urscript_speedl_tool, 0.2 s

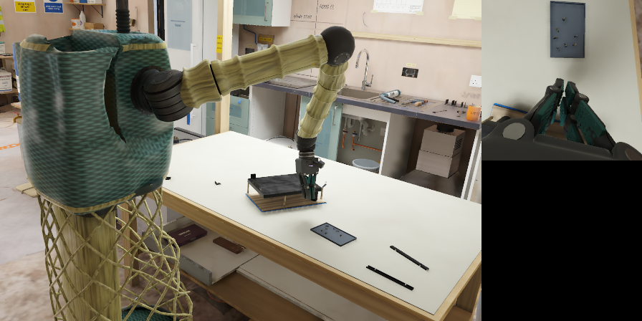R 303 697 1573, 10 97 -24, -92 0 -39, 6. Base. Camera 800, 1 34 94, 100 -4 0

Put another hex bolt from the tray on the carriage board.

speedl(in_tool([-0.185, 0.025, -0.100, -0.01, -0.42, 0.05]), a=5)
rq_move(241)
set_base([0.000, 0.000, 0.00])
